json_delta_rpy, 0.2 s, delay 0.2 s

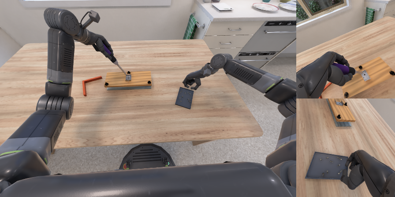R 489 -300 42, -31 -4 -95, 69 68 -25, 3, tips 18 34 106, 18 60 108, 6 43 74, -10 40 66, -21 39 60. L 606 174 221, -9 -34 -94, -100 1 9, 22, tips 20 -28 124, 25 -65 126, 5 -64 125, -10 -43 56, -22 -42 51. Base. Head -3 53. Camera 110 -5 555, 53 -4 -85, -6 -100 0

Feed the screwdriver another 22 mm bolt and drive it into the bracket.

{"right": {"position": {"x": 0.7, "y": 1.4, "z": -1.6}, "rotation": {"roll": 3.0, "pitch": -2.0, "yaw": 12.0}}, "left": {"grip": 0.07}}
